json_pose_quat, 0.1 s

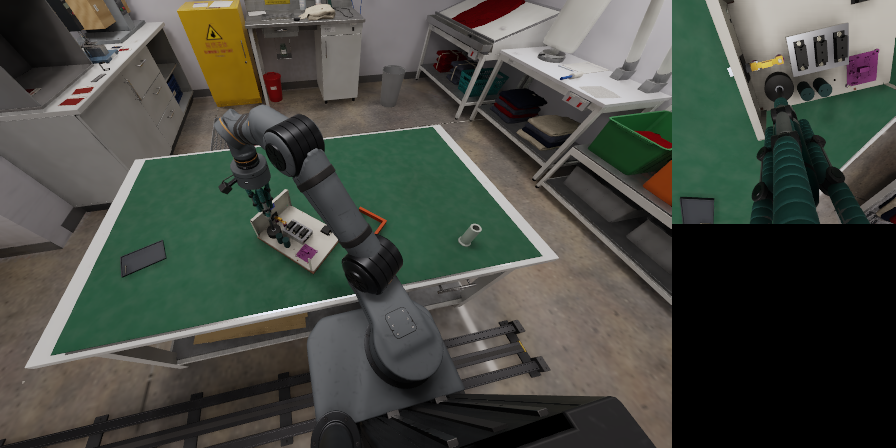R 568 280 166, -1 0 -100, -27 -96 0, 30. Base. Camera 12 152 765, 58 -13 -80, -22 -98 0
{"arm": {"position": [0.568, 0.280, 0.166], "rotation": [0.001, 0.990, -0.139, -0.004], "gripper": 0.030}, "base": [0.000, 0.000, 0.000]}

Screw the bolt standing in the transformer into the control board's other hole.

{"arm": {"position": [0.568, 0.280, 0.168], "rotation": [0.000, 0.990, -0.139, 0.000], "gripper": 0.000}}
